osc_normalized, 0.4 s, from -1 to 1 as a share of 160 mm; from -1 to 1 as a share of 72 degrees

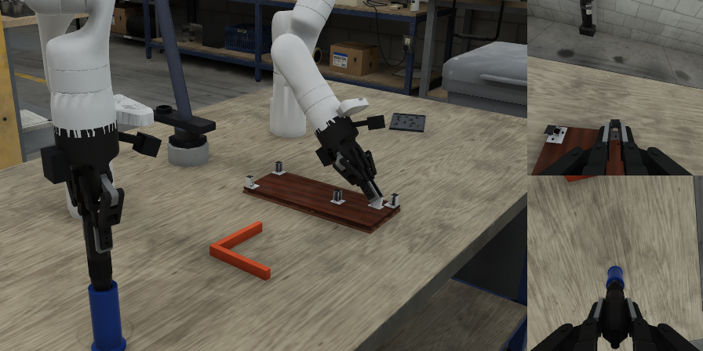R 439 -588 187, 0 1 -100, 98 -21 0, 28. L 523 -26 80, 69 -6 -72, 9 -98 17, 12. Camera 1074 -1027 571, -58 72 -38, 77 63 1

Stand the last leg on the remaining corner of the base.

[0.000, 0.000, 0.000, 0.000, 0.000, 0.000, 1.00, -0.043, -0.081, -0.124, 0.111, -0.043, -0.034, 1.00]
